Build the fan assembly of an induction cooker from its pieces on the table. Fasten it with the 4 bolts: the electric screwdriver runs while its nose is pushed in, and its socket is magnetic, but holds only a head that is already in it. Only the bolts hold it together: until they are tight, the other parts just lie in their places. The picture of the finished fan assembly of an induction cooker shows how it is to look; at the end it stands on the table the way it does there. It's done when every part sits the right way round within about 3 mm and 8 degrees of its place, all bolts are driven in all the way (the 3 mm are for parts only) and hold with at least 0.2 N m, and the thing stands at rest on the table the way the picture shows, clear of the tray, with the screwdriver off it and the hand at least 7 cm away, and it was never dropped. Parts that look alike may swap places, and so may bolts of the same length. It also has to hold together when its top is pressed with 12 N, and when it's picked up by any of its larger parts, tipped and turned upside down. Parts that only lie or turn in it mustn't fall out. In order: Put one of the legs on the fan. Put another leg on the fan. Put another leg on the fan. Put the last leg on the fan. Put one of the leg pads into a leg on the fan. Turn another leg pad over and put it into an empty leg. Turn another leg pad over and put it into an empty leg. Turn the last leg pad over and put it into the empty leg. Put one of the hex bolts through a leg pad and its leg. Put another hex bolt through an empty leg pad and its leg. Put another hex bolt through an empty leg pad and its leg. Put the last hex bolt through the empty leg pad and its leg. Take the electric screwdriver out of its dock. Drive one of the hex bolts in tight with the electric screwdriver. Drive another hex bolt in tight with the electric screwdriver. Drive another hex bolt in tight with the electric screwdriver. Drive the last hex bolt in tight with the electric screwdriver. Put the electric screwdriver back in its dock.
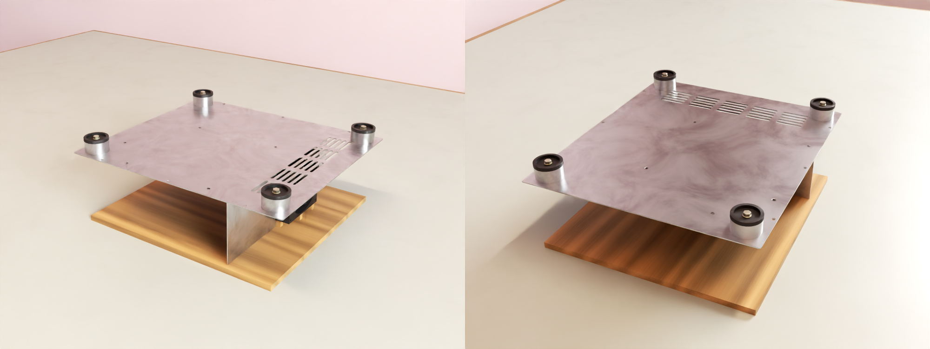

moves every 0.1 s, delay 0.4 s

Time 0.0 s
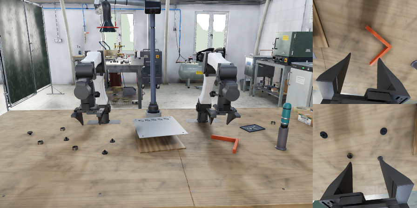C516 R427599512500600503600500504075 L575600518499600502600501504075

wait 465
R497502498498501500500 L506499502499498500500
R492506495495503500490 L516497506498494500495
R486512492491506500500 L528495513497490499500
R479517489488508501483 L538493519496485499500
R474519488485509501500 L544492524495482499500
R472520489484509501492 L546493529495481499495
R473518492485509501500 L544495532496481498500
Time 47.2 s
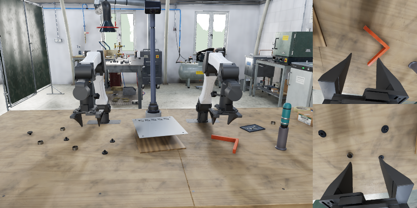C516 R424602510500600498600500500065 L580600520500600501599500511070

R475516493486508502500 L542497533496480498500
R480515496489507502500 L542500530496480498500
R485515498492505501500 L544502527496480498495
R491516501496504501500 L545504525496480498500
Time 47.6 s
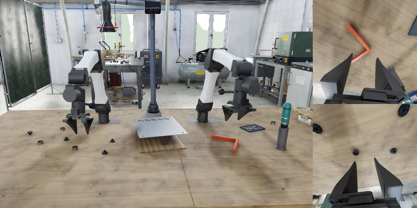C516 R414611506498598479599500489050 L598598530502600495594500535065

R496518502499502500500 L545505525496480497500
R498515502 L544505527496480497500
L542505530496480497496
L541506533497480497500
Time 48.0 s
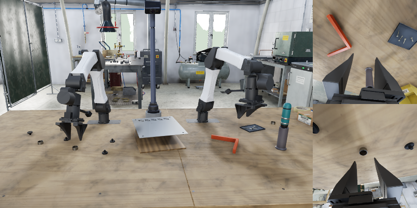C516 R409617504494595469598500482050 L615599540507599492581499558060

L541509535498480498500
L543511534498481497500
R500506503 L547512532498481497494
L549514532498482497500
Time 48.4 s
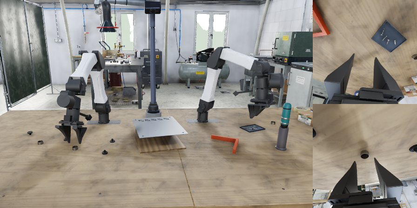C516 R408620504494594468598500482050 L631601550513599490566499575056

L551514534498482497500
L549513536498483497500
L547513538498484496500
L542514538499485497500
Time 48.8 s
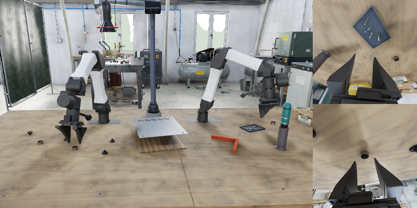C516 R408620504494594468598500482050 L651605564520598492542499591050

L535514536499487497500
L526516531499489498500
L516519524500492500500
L509520516500495501500
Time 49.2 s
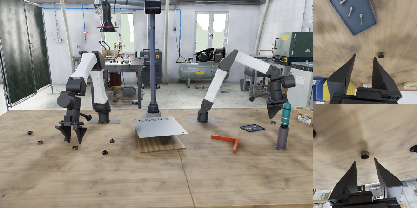C516 R408620504494595468598500482050 L668610578526596495522499597050

L504519509
L501515504500498500500
hold
hold
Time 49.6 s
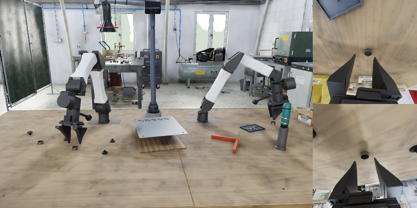C516 R408620504494595468598500482050 L675616588527596498512499599050

hold
hold
hold
hold
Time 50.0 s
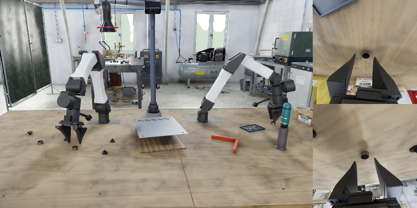C516 R408620504494595468598500482050 L676619589529596498511499599050

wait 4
R500505502501501500497 L499507501500500501497
R501509501501501499500 L500510502501502501500
R501514500501502499497 L502513503502504501497
R502516500501502499500 L502514504502504500500
R501515501501502499497 L501514503501502500497
R500513501 L499512502
R501511501501501500497 L499509501501499501497
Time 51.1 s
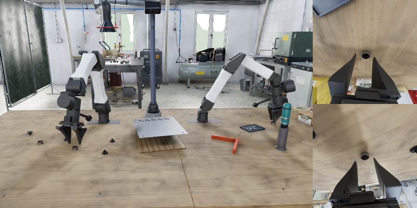C516 R409622504494595468598500481044 L676620589529596498514498599044

hold
R500505502501501499497 L499506502501499501497
L499506502500499501500
R501505502501500500497 L498506502500499501497
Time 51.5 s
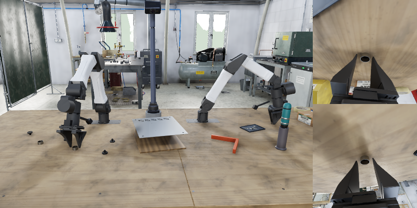C516 R409625504494595468598499480038 L677623589530595498515497599038

hold
R500504502501501500497 L498506501500500501497
hold
R500504502501500500497 L499505501500499501497
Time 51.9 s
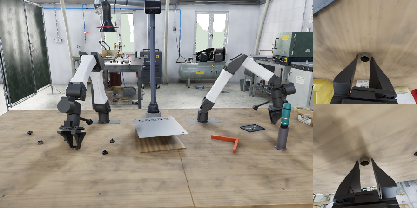C516 R409626504494595468598499480032 L677623589530595498514497599032

hold
R500504502501500500497 L498504501500500501497
hold
hold
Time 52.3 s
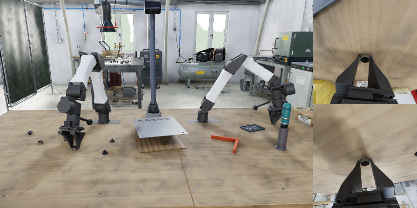C516 R409626504494595468598499479026 L677623589530595498514497599026

hold
R501504502501500500497 L499504501501499501497
hold
R500504502
L499504502
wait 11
R501500501 L499500501500500501500
R502489498499500500500 L500488498500500500500
R505478495499498500500 L498476491500502498500
R514473487499495500500 L495470481500505497500
R525474480499491500500 L488470468499509498500
R536478476499488500500 L479474456499513499500
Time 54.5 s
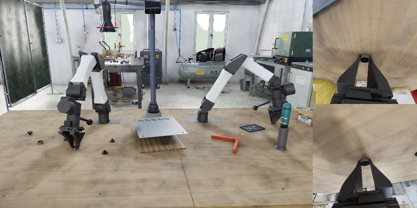C516 R409626504494595468598499479025 L677623589530595498514497599025

R545482476500485500500 L471478451499515499500
R550485479501485499500 L465481450499516499500
R552485483501485499500 L460484454499516500500
R554484486501484500500 L455485457500517501500
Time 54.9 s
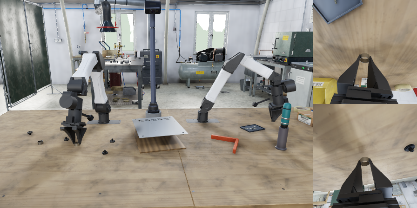C516 R415617500497595468599499487025 L672616581529596496522498597025

R555484489500484500500 L453485460500517502500
R556485493500485500500 L451485461500517501500
R557486498501485500500 L450485461499518501500
R557487502501485500500 L452485460499518500500
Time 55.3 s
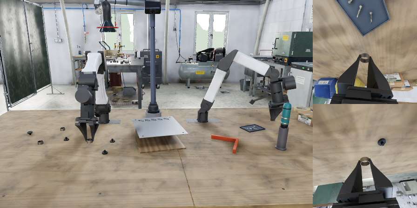C516 R434610492504595468600498507025 L659609561528595488543498590025

R556489505501485499500 L454485458499519500500
R554490509501485499500 L453486459499519500500
R552491511501486500500 L452487460499519500500
R547492513500487500500 L451489462500519500500
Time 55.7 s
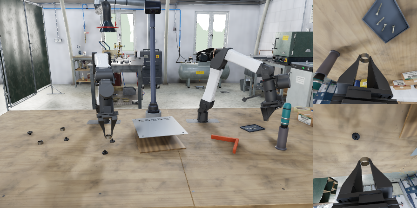C516 R456604489510594469596498527025 L641604545523596482564499577025

R540496512500489500500 L448490465500520500500
R527505510501492501500 L447491469500520500500
R518511507501495501500 L445493475501519500500
R509510504500497500500 L443492479501519500500
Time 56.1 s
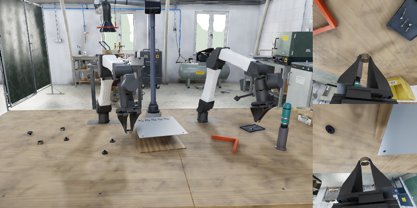C516 R476599492517594471590497544025 L623601530517596477582500558025

R504508502499499499500 L442493481501519501500
R501505502 L442494481501519501500
L442496481501519500500
L440497481500519500500
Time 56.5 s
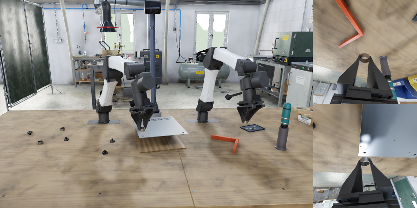C516 R486599496520594473585497552025 L602598519510596473594500534025

L440499482501518500500
L440501484501517500500
L440502487501517500500
L440503492501517500500
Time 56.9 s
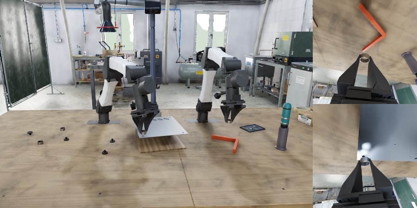C516 R486603496519594473585497552025 L579596511502596471600501508025

L441503495501516500500
L446504499501514500500
L454505502501512499500
L465510503501509499500
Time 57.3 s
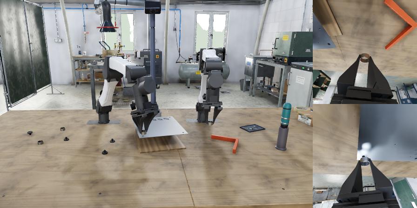C516 R486603496519594473585497552025 L556596506494596472599501484025

L477514503501506499500
L487513502500503500500
L495511501499501500500
L498508501499500500500
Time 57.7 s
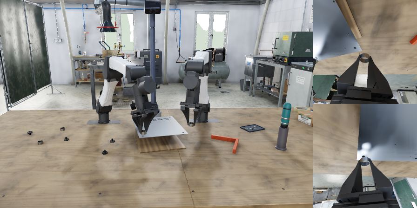C516 R486603496519594473585497552025 L536597505489596474594501466025

hold
hold
hold
hold
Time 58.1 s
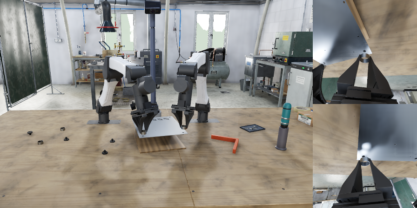C516 R486603496519594473585497552025 L532601506488596474593501463025

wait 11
R500496500498499499500 L499498500
R499501500499497500500 L499502501500497501500
R498506500500496502500 L499507501501495501500
R499507500500496502500 L498508501500495501500
R498509499 L497507500500497501500
R499509500 L499506500
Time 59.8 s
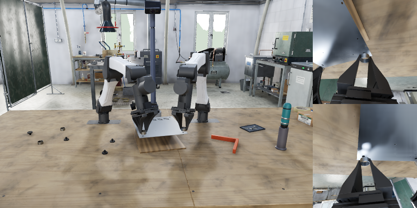C516 R486603496520594473585497553025 L532602506488596474593501463025

R500508501 L500504500
hold
hold
hold
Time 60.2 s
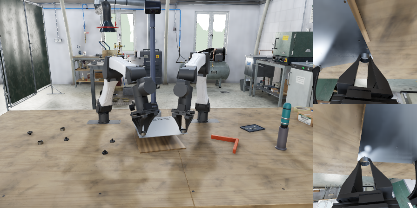C516 R486604496519594473583499556025 L531605506488596474595503468025

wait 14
R499504500500499500500
hold
hold
hold
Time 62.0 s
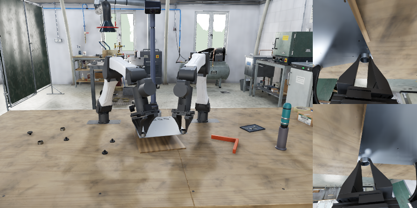C516 R486605496519595474583499556025 L531605506488596474595503468025

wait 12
R500501500500499500516 L500503501500500500513
hold
R499501500
hold
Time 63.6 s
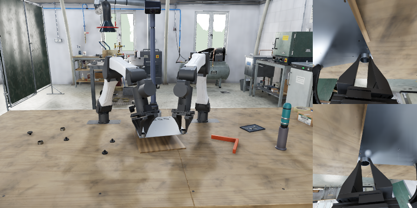C516 R485606496519594474583499556025 L531605506488596474595503468025

hold
R499496499 L502495500
R498489498500500500500 L503483499499500500500
R492480494499503500500 L510475502
R481476488498507499500 L521474506499500499500
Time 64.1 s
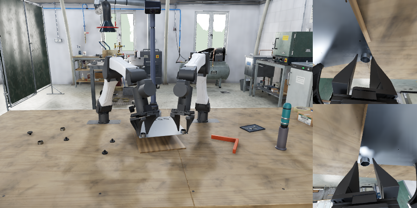C516 R485606496519595474583499556041 L531605506488596474594503467038

R465485483499511499500 L535477514500500499500
R453497482500513500500 L544480519
R446501483500515501500 L549485525
R443500485500516500505 L549490530
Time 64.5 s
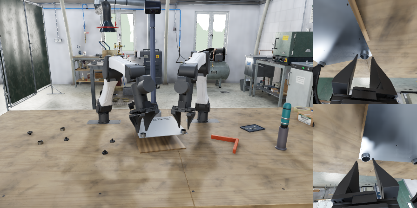C516 R482600494519594472585499553041 L535599508489596475595503468038

R442499487500516500500 L544495532500501500500
R442500490500516500500 L537497531
R441502494500516500500 L530498528
R440503497500516500500 L524499524
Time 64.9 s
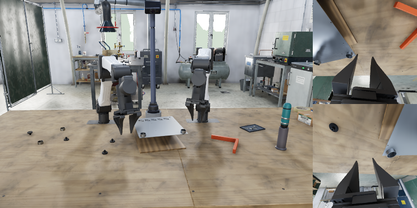C516 R463602487512595471593499536046 L553594516489596474595502468038

R440503501500516500500 L519500521
R441502503500517500500 L514500517
R441502507500517500500 L509500512
R442503509500516500500
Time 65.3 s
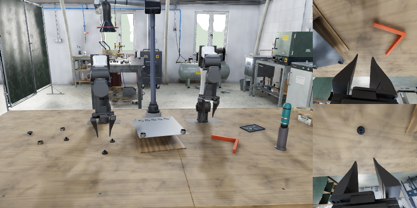C516 R440604484505595471599500516046 L566593526490596475595502467038

R442503514500516500500
R442504517500517500504
R444504520500517500500
R446505523500517500500
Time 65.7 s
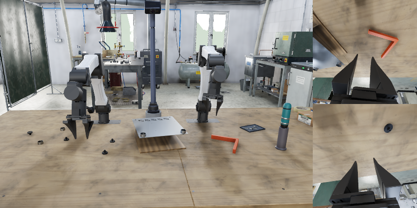C516 R417606486499596472600500494046 L570593530490596475594502467038

R446505526501517500500
R448504530501517500500
R450504532500517500500
R454504535500517500500
